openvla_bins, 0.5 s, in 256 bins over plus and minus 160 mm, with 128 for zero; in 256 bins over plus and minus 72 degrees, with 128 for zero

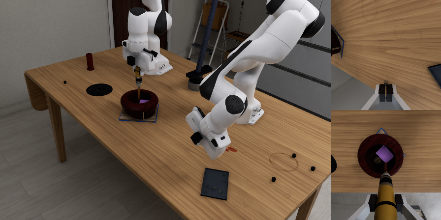R -127 -184 1442, -3 85 52, 66 41 -63, 29. L 127 127 1224, -36 52 77, 51 81 -30, 2. Camera 859, 3 -85 -53

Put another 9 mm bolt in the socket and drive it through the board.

133 99 103 128 128 128 0 97 82 169 182 93 89 1
